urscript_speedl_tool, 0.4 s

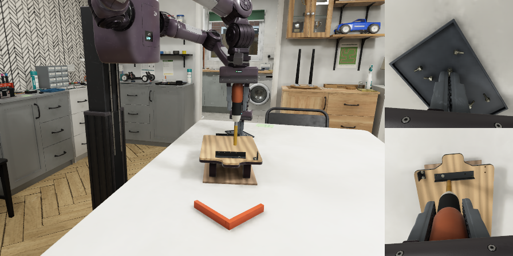R 137 146 842, 0 100 0, -100 0 9, 34. L 252 380 1397, 0 100 0, -95 0 32, 2. Base. Camera 395, 0 25 97, 100 -1 0

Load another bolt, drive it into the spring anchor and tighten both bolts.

speedl(in_tool([0.000, 0.000, 0.000, 0.00, 0.00, 0.00]), a=5) # right
rq_move(254) # right
speedl(in_tool([0.001, 0.001, -0.005, 0.00, 0.00, 0.00]), a=5) # left
rq_move(255) # left
set_base([0.000, 0.000, 0.000])
